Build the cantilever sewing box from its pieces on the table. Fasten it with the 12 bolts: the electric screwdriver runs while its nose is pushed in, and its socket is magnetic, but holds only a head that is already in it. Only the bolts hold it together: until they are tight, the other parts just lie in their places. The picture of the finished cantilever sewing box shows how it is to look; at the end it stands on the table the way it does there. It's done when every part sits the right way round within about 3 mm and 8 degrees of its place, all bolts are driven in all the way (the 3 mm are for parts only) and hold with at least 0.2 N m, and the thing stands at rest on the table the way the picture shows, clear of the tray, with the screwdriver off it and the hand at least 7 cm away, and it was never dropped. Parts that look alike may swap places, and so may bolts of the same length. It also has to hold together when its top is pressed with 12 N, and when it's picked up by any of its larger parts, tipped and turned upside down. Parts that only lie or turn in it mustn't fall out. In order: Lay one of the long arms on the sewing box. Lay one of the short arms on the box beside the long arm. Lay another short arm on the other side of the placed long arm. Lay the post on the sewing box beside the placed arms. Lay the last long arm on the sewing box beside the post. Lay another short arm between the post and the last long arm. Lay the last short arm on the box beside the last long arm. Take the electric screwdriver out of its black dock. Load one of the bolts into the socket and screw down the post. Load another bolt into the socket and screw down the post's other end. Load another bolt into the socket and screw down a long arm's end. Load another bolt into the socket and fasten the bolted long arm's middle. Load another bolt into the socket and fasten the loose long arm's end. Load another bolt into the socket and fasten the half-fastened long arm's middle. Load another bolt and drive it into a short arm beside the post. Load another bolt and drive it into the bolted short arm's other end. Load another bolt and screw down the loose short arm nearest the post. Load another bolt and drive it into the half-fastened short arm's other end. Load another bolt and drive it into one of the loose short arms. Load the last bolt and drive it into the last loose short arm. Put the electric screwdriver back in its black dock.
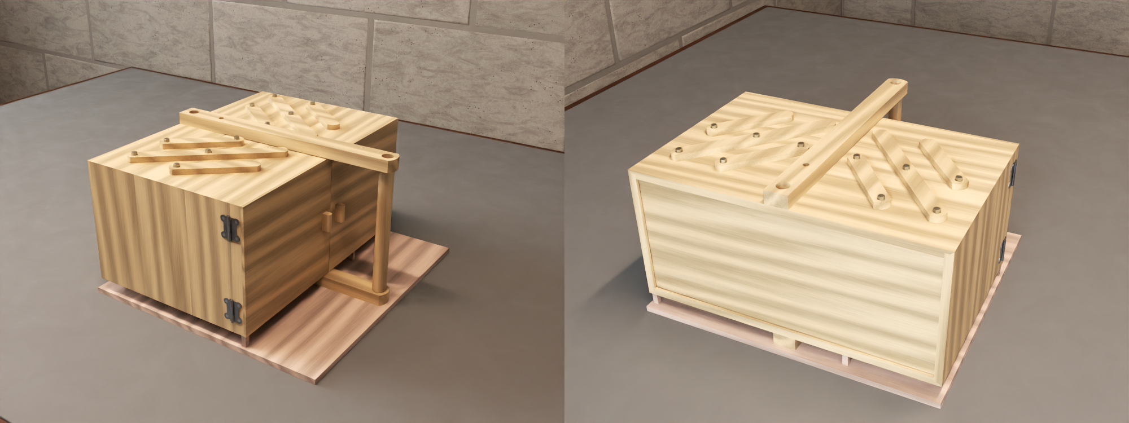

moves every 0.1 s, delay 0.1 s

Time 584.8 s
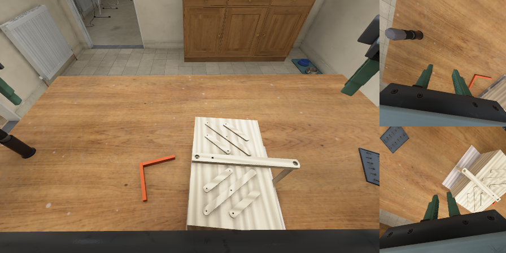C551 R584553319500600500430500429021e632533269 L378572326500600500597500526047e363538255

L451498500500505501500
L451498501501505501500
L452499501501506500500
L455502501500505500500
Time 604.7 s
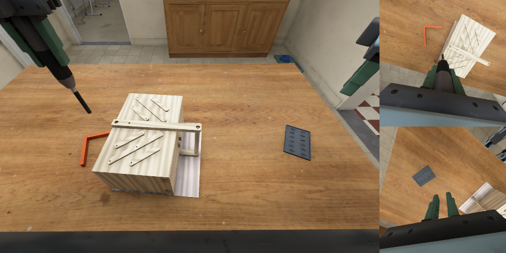C551 R585556320500600500431500428018e632533268 L436541321499600500599501511029e382513274

R517537514500497500500
R518536517501496500497
R519541517500496500500
R518542517500496500500
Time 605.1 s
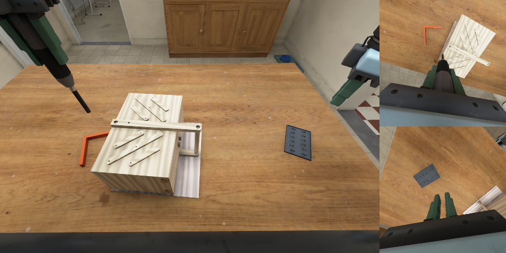C551 R592570326500600499434499425012e635535265 L436540320499600500599501511029e382512274

R518542517500497500500
R519540517501497500500e500510500
R519539517501496500500
R519539517501496499503
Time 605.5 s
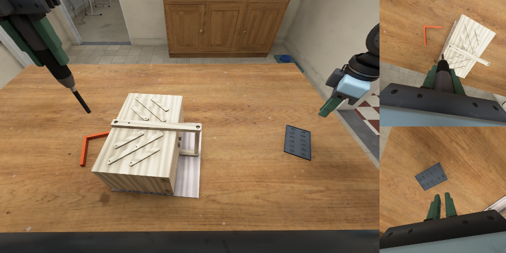C551 R600588334499600499438499421012e635541265 L436540321499600500599501511029e382513274

R519542517500496499500
R518541518500497500495
R518540518500497500500
R518540518501496500500
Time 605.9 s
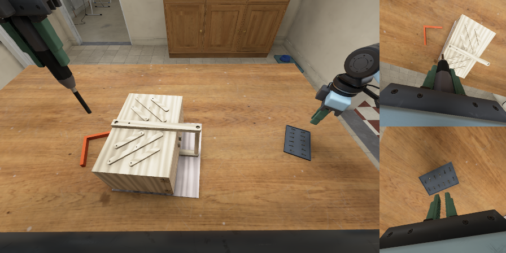C551 R608604340500600499442499418012e633547268 L436541321499600500599501511029e382513274

R517539517501496500500e491511512
R515537514501497500500
R512533511501498500500
R508528506
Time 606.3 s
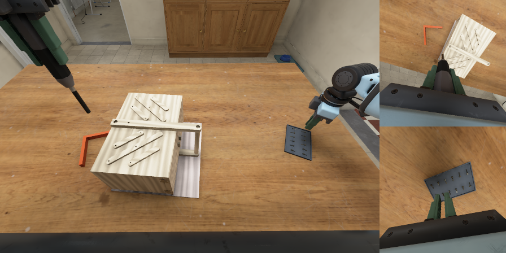C551 R616622347500600499447499415010e629552272 L436539320499600500599501511029e383512274

R503522503
R501515501500500499500
R499508501
hold
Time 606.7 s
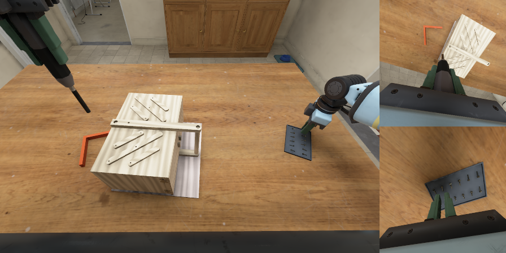C551 R617630349500600499447499415010e626556275 L436539320499600500599501511029e382512274

hold
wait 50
R501501499
R502505498
R502508497
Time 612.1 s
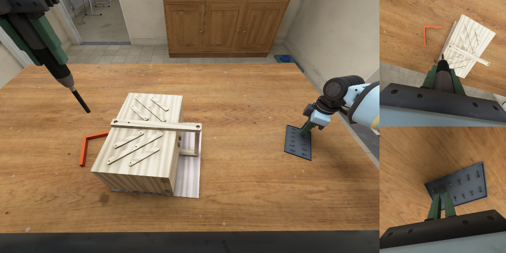C551 R617631349500600499447500415010e626556275 L436539320499600500599501511029e383512274

R502508497
R501507498
hold
R500501500
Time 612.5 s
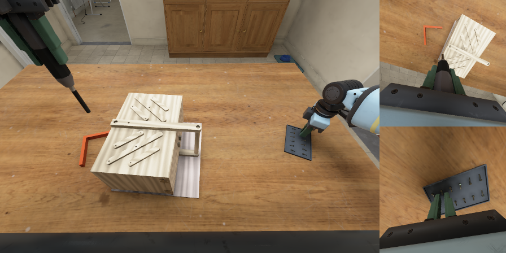C551 R618634348500600499447500415010e626558274 L436539320499600500599501511029e382512274

hold
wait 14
R500501500
R500502500
R500502500
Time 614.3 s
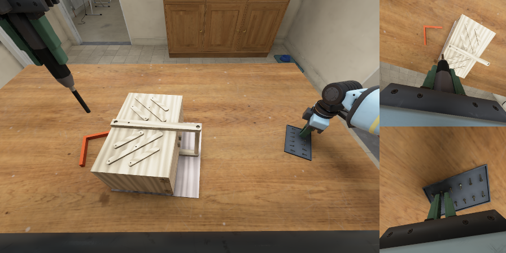C551 R618635348500600499447500415010e626558274 L436539320499600500599501511029e382512274

R501503500
R501503500
R500504500
R500503500
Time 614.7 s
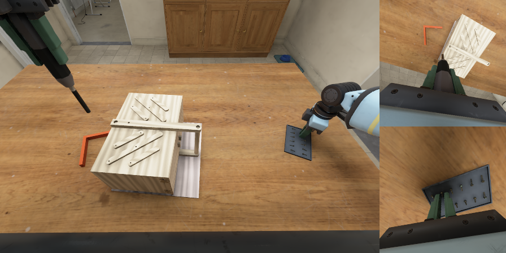C551 R618636348500600499447500415010e626559274 L436539320499600500599501511029e382512274

R499503500
R500500500
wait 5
R500500500500500500490
R499500500
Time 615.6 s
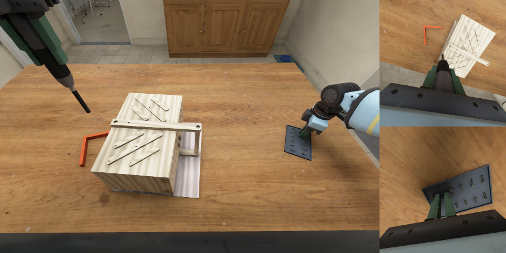C551 R618636348500600499447500415010e626559274 L436539320499600500599501511029e383512274

hold
hold
hold
R500499500
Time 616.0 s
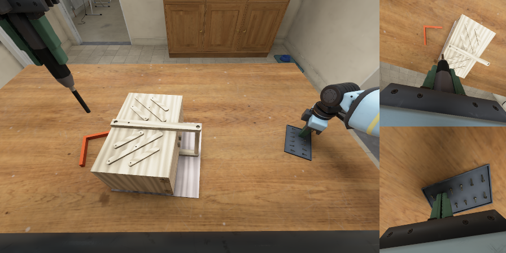C551 R617636348500600499447500415002e625559275 L436539320499600500599501511029e382512274

R500497500
R500494500
R500492500
R500493500
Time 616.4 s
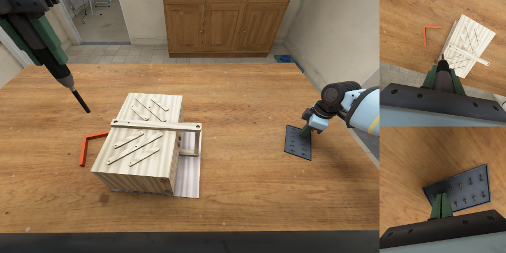C551 R617635348500600499447500415002e626558274 L436539320499600500599501511029e382512274

hold
hold
R500500500
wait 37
R500498500
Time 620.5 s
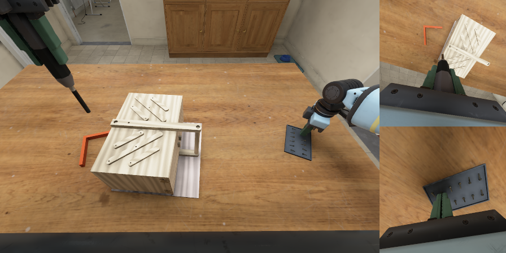C551 R617633348500600499447500415002e626558274 L436539320499600500599501511029e382512274

R500493500
R498488499500501500500
R493483497498503500500
R488482495495507498500
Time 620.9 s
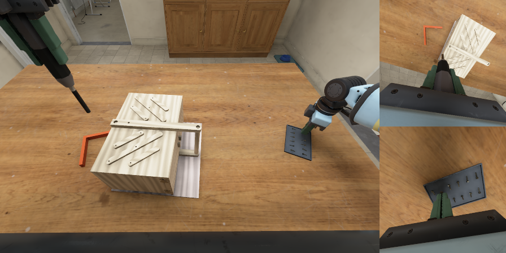C551 R617630347500600499446499416002e627557274 L436539320499600500599501511029e382512274

R481485492492511497500
R476489490489513497500
R474491490489513497500
R474492489489514496500
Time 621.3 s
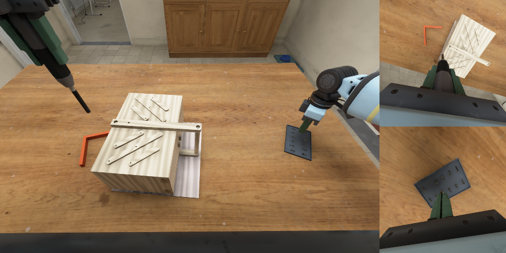C551 R608623344503599486433492426002e625555277 L436539320499600500599501511029e383512274

R474491488489514496500
R473490488488515496500e485496515 L503499499
R473490489489515496500 L510500497501502499500e502493498
R473490489489514496500 L520502495503505498500
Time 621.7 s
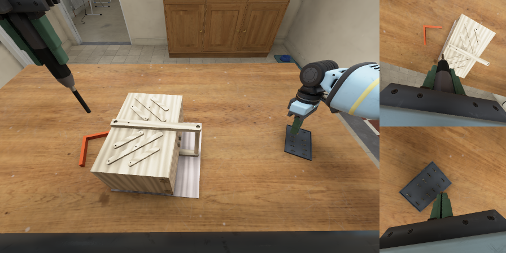C551 R597619339505595469418486444002e619553283 L437539320499600500599501511029e383512274

R473489489489514497500 L531504493505507497500e506492502
R473491488488514497500 L540506491506509497500
R473490488489514496500 L545506490506510497500
R473491488489514496500e486497510 L547507489506510496500
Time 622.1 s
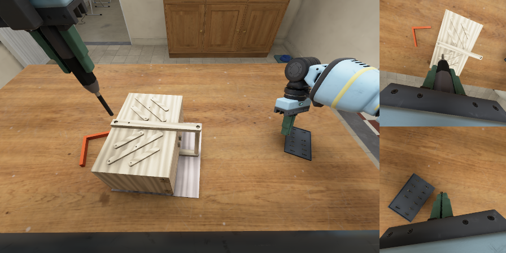C551 R585615334502588453408483465002e612554288 L451542317503600507600497500029e385509275

R472490489489515497500 L548505489507510495500
R472490490489515496500e485493511 L547505489507510495500
R472491491489514496500e485492510 L547505490507510496500
R472490491489514496500e485492509 L548505490507511496500
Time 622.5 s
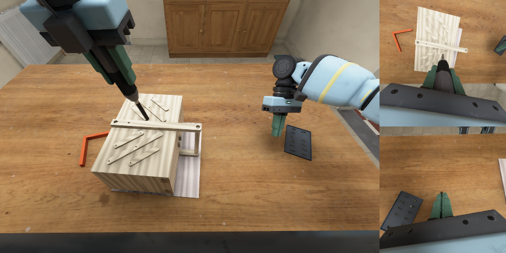C551 R573611330495580440402486489002e606552292 L471545313511598516598491484029e393508281

R473489490489515497500 L548505490507511496500
R472489490489515497500e490499505 L548505489507511496500
R471490491489514496500 L549506489507510495500
R471488491489514496500 L548505490507510495500
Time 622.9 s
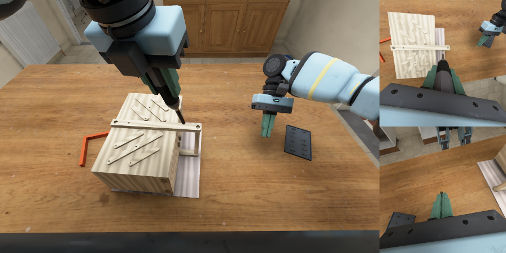C551 R561607326485569430401492512002e600550295 L492548309520595524594489467029e404506287

R470488490489515497500 L547505490506510496500
R470489490489515497500 L544506490506510496500
R471490491489514496500 L540509492506509496500
R472490492489514496500e497501501 L531512496504506497500
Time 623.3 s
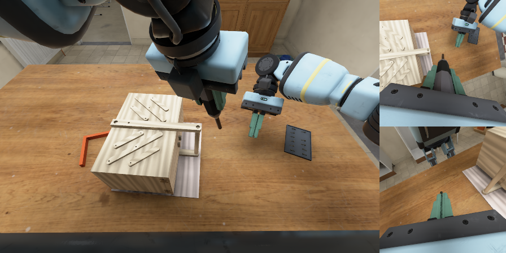C551 R548602322473559424406501534002e597552296 L512551305529591529587487453029e418506292

R473490492490514497500 L521515501502503499500
R477491494491512498500 L512514504501501499500
R483494496494508498500 L506510504
R489497498496505499500 L502506502
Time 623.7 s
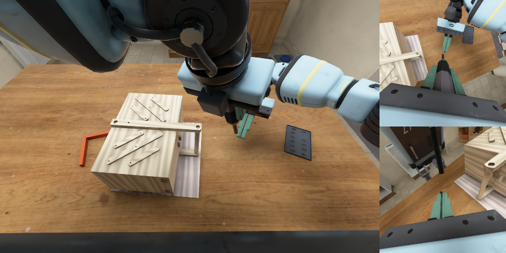C551 R537598319462549422414512550002e597552296 L521557305532590530585487449029e426509295

R496498499
hold
L500499500
hold
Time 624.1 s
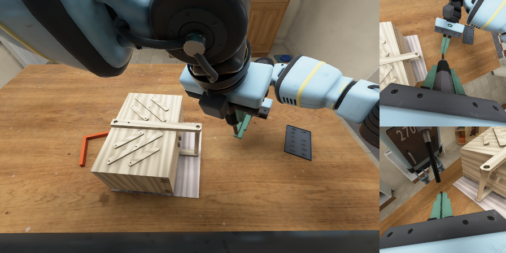C551 R536597318459548422416513552002e597553296 L521558306532590530585487449029e427510296

hold
L500499500
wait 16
L501501501
L503505502
L504508502
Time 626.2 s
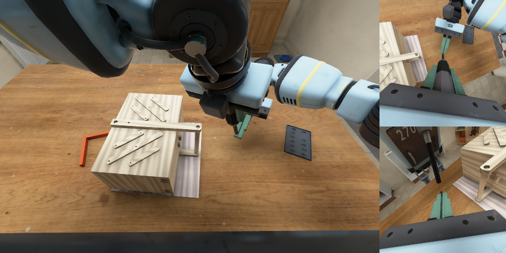C551 R536597318460548422415513552002e597553296 L521559306532590530585487449029e427510296

L503507502
L502505502
L501503501
L500502500
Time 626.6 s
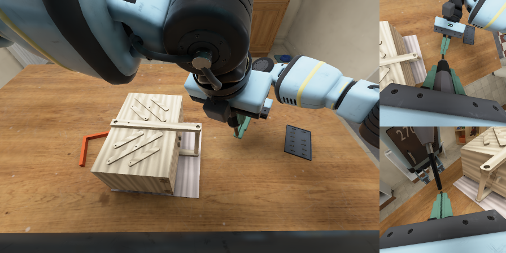C551 R536597318460548422415513552002e597553296 L523562307532590530585487449029e428512297

hold
hold
L500499500
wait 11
L500499500
L501501501
L501503501
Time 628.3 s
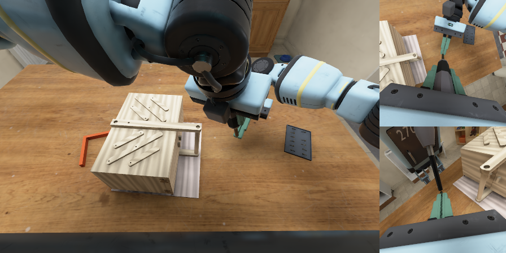C551 R536597318460548422415513552002e597553296 L523563307532590530585487449029e428512297

L502504501
L502504501
L502504502
R499498499500500500500 L501504502
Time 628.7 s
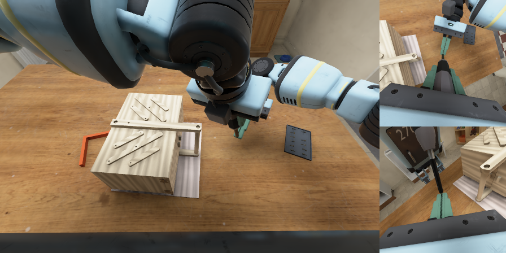C551 R536597318460548422416513552002e597553296 L523564307532590530585487449029e429513297

L501503501
L501502501501500500500
L501503501
hold
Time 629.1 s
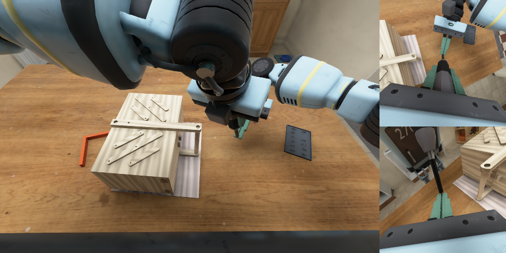C551 R536598318460549422416514552001e597553296 L524565308532590530585487449029e429513297

L501503502
hold
L501503501
L501503501
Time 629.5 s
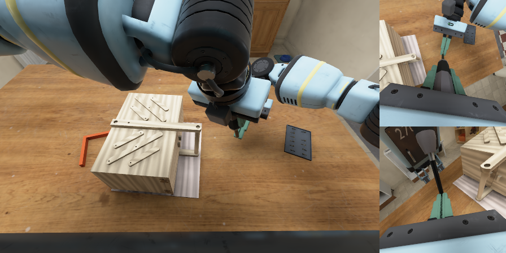C551 R536598318460549422416514552001e597553296 L524565308532590530585487448029e430514298

L501503501
L501503502
hold
L501504501
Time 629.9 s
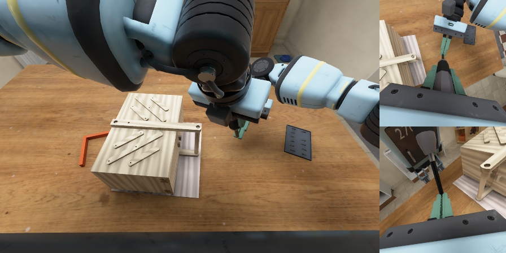C551 R536598318460549422416514552002e597553296 L524566308532590530585487449029e430514298

L501504501
hold
L500500500
L499498499
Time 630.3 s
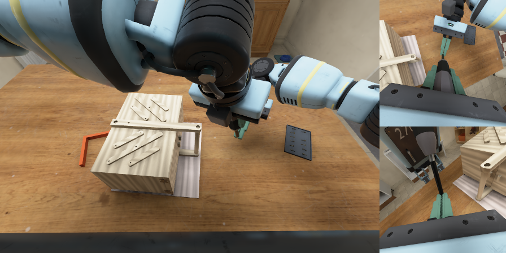C551 R536598318460549422416514552002e597553296 L524566308532589531585487449029e430514298

L499499500
hold
R499498500
hold
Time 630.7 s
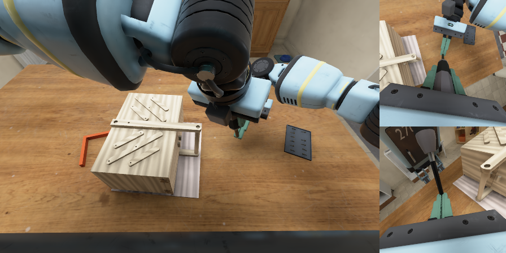C551 R536597318460548422416514552001e597553296 L524565308532589531585487449029e429514297

L500501500e504548514
Re500503500
Le501521505
hold
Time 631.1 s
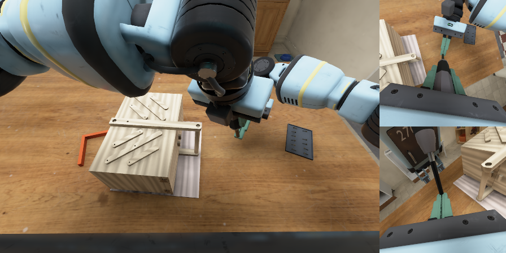C552 R536596318460548422416514552001e598554296 L524564307532589531585487448029e430525300

hold
hold
hold
hold
hold
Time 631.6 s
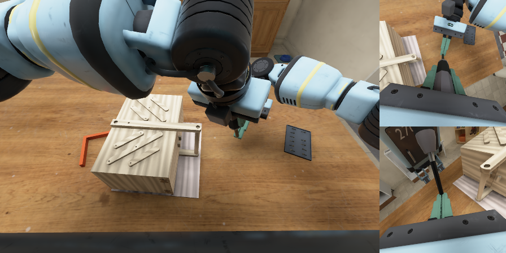C551 R536598318460549422416514552001e597554296 L524565308532589531585487448029e430526301

hold
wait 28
R499499499499500501517
hold
hold
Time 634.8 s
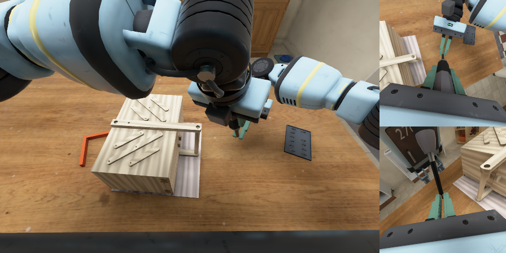C551 R536597318460548422416513552015e597554296 L524565308533589530584487448029e430526301

hold
hold
hold
L499498500
R500500501 L499496499
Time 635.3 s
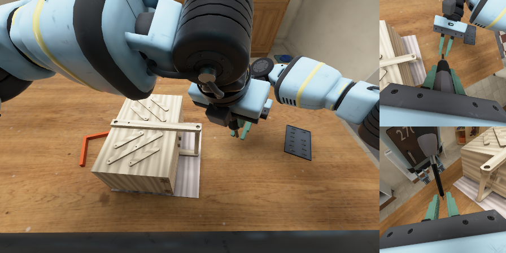C551 R536597318460548422415513552018e597554296 L524566308532590531585487449029e431526301

R501499503 L498493498
R503497505 L496490496
R505495508 L495486496
R506494511501500500500 L494484495
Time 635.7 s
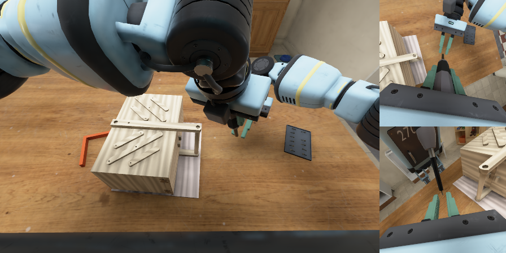C551 R537596320460547422415513552018e596554297 L522563307532590531585487449029e430525301

R509495512502498500500 L493484498499500502500
R511497511503495501500 L490484504496500504500
R515501509505492502503 L488484512494500506500
R519506507508489503500 L484485519492500509500
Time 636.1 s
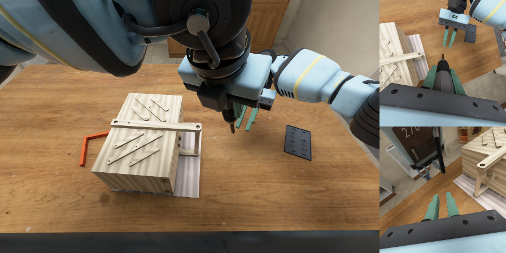C551 R541595325463550422413510548018e593552298 L519556307528592527585488449029e428521300

R521509506510487504494e497494502 L483485523490501512500
R522510506510486504500 L482485525489501513500
R522511506510486504500 L483487524489500512500
R522512506510486504500e503495500 L484492522490500511500
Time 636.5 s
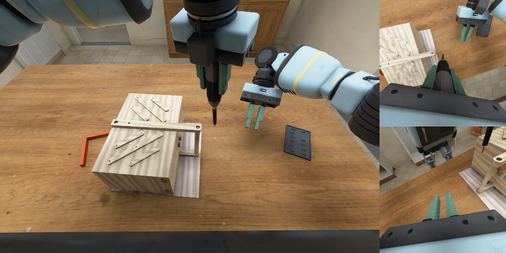C551 R550599328474559423405499531015e591551299 L511550317512599511586495450029e431518299

R522511506511485504500 L487497518493500509500e512490497
R522510506511485504500 L490504512496500507500
R522510506511485504497 L494506507498500504500e503495498
R523510506510486504500 L498509503
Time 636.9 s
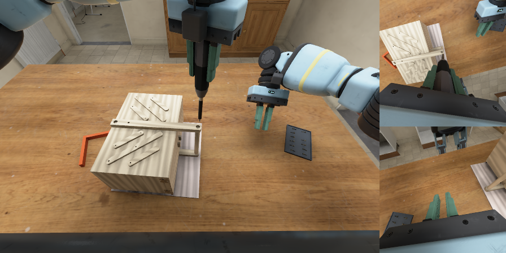C551 R559603330486569429401490509014e593549298 L506549324500600501586500450029e436514298

R522510506510486504500 L501506501
R521509507511486504500
R521510507511486504500
R522510507510485504500e512494494
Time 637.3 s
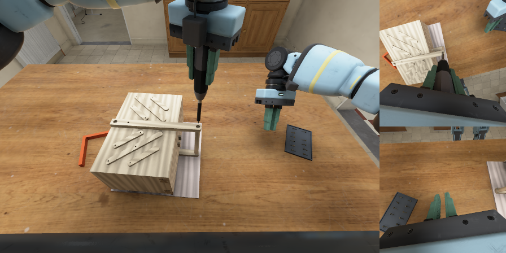C551 R569607333496579439402484486012e599547296 L506551324499600501586501450029e437514298

R522510507510485504503
R522509508511486504500
R521510507511486504495
R520509507510486504500
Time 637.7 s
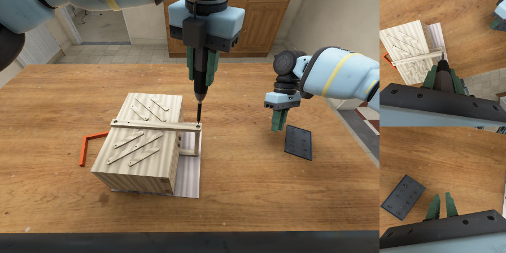C551 R578611336502587451409482463015e605546293 L506552324499600501586501450029e437514298

R520509507510486504500
R521510507510486504500
R521509508511485504500
R521509508511485504500
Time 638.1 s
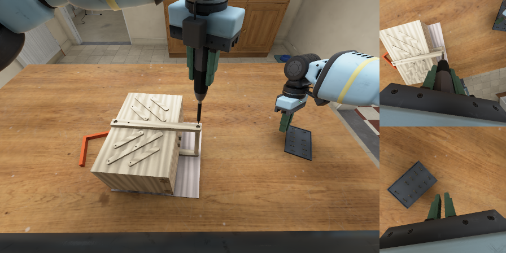C551 R587616339506594466421484442009e612546289 L506552324499600501586501450029e437514298

R520509508510486504500
R520509509510486504500
R520509509511486504500
R520509508511486504500e515499486
